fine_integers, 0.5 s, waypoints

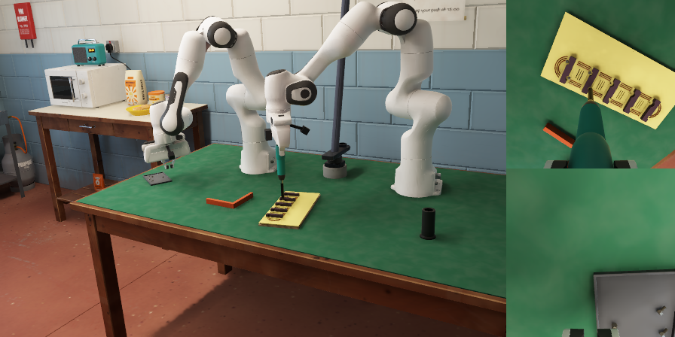R 328 -643 67, -1 6 -100, 81 -58 -4, 10. L 383 -34 213, 0 0 -100, 77 64 0, 34. Camera 1935 900 729, -79 -54 -30, -54 84 -7
32766,-64343,6662,-27457,-14033,-238,965,38343,-3418,21252,-13373,-28421,6,3413

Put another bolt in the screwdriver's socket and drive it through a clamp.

32010,-69969,3054,-28256,-13808,-28,982,38350,-3419,21343,-13368,-28417,6,107
